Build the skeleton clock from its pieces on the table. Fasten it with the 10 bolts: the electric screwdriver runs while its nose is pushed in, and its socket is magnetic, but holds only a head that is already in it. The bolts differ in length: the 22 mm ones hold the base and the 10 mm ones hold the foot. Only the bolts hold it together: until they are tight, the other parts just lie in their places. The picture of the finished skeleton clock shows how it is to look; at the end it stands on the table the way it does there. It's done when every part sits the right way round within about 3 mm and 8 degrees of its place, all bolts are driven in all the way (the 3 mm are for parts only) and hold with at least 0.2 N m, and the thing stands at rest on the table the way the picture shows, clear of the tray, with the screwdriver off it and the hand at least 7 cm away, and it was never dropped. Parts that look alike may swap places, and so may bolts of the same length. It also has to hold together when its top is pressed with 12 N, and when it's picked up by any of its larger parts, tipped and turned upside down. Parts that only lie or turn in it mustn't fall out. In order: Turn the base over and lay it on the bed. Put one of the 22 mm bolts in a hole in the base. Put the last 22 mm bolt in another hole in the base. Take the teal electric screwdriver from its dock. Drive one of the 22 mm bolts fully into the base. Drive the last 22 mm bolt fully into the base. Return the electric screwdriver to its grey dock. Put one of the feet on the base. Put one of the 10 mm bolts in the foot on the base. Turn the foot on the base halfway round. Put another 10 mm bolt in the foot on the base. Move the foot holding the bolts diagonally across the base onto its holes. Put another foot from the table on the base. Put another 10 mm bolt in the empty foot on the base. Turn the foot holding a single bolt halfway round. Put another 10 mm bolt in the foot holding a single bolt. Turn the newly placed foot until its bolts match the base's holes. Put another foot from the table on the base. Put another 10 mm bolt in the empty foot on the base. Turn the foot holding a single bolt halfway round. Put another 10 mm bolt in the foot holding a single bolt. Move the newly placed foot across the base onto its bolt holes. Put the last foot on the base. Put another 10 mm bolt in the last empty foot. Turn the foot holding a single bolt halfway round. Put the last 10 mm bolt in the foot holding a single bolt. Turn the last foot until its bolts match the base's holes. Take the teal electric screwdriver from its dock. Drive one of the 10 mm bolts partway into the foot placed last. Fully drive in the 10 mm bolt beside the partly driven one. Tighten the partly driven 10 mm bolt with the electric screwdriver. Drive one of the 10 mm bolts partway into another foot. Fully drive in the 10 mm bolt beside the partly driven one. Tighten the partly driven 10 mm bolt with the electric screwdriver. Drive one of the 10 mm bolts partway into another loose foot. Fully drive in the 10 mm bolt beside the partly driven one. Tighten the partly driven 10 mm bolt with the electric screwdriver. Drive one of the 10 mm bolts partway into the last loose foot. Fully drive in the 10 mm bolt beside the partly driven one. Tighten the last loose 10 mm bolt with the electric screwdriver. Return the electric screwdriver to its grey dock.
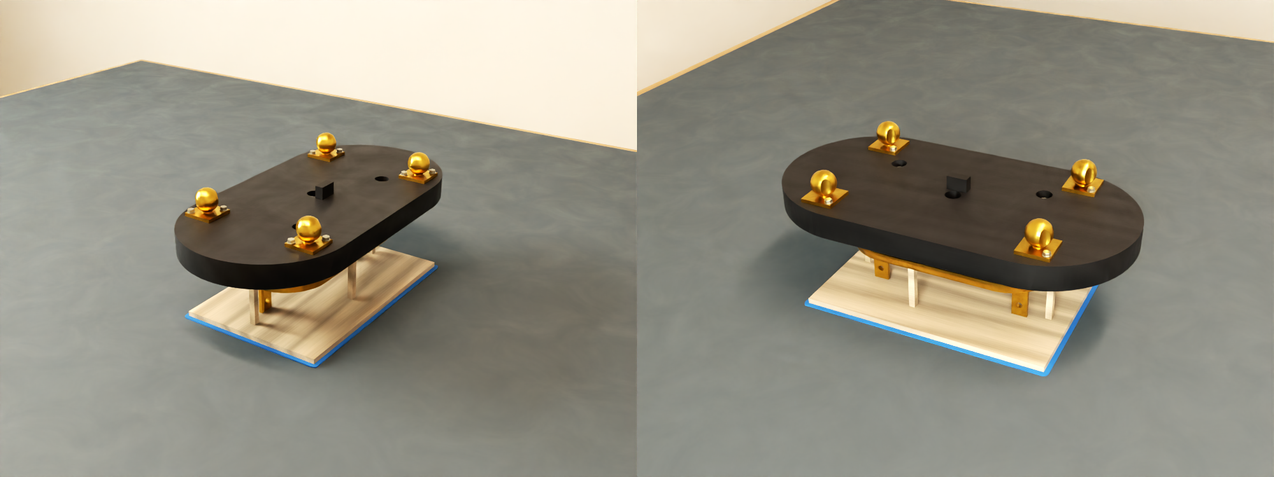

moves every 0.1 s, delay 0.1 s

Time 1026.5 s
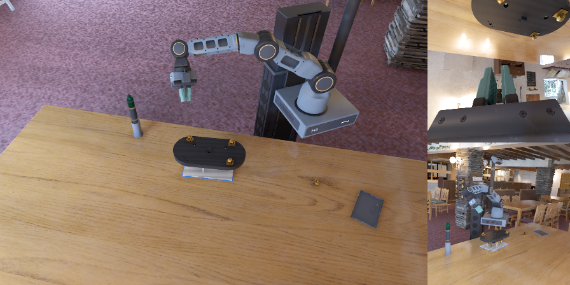C546 R474695493512574434594513532012e553657534

R500500500
hold
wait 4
R500500499 B500500503
R502500495500499500500 B500500510
R505500489500498500500 B500500521
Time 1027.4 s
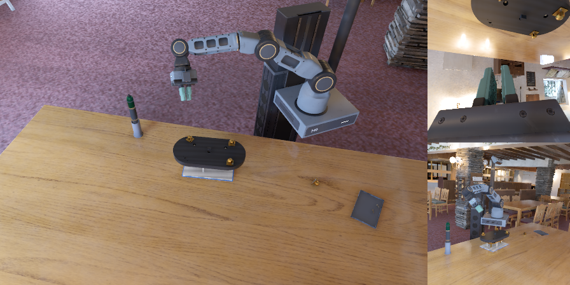C546 R474694493512574434594513532012e553656533

R508500483500497500500 B500500531
R510500481500496500500 B500500540
R511500482500496500500 B500500547
R511500483500496500500 B500500554
R511500486500496500500 B500500560
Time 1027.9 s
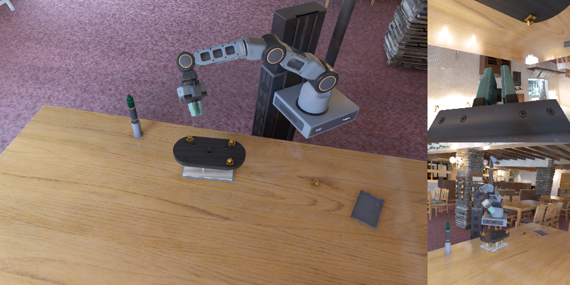C546 R488694467524574437586514549012e558655522

R511500487500497500500 B500500567
R511499489500497500500 B500500572
R510499491500497500500 B500500575
R508500493 B500500578
R506500495500499500500 B500500579
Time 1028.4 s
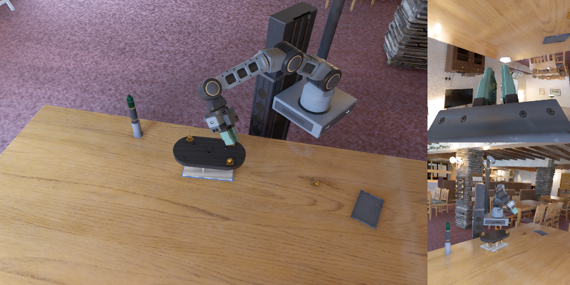C546 R522694432543574448566513574012e571654506

R505500497 B500500580
B500500579
R500500500 B500500577
R497500501 B500500574
R495500502 B500500570
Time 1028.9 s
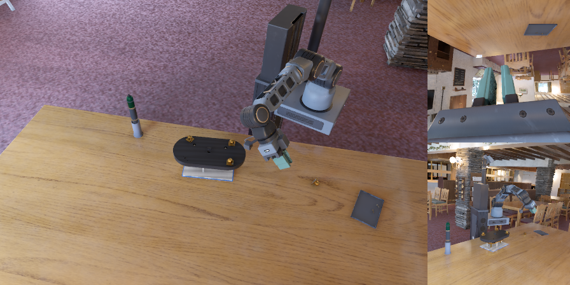C546 R565694409557574464540513591012e588653494

R492500502500501500500 B500500565
R489499503500502500500 B500500557
R486499503500503500500 B500500550
R484500503500504500500 B500500542
R483500502500504500500 B500500534
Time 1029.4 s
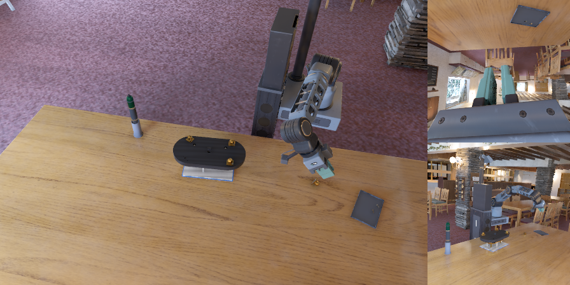C546 R595694402563574476520513597012e600654490

R481500502500503500500 B500500524
R479500503500503500500 B500500515
R478500503500504500500
R479500502500504500500 B493500501
R484500502500503500500 B481500499
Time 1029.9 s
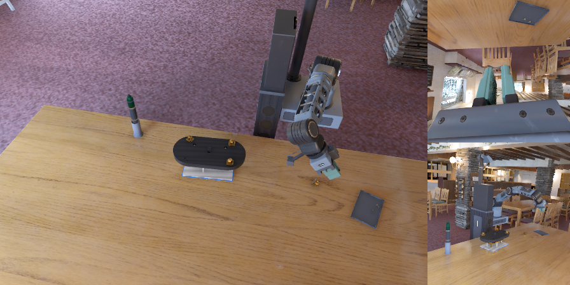C546 R597694402563574477519513597012e601656490

R488500502 B468500499
R494499501499501500500 B458500499
B449500499
B443500500
B438500500
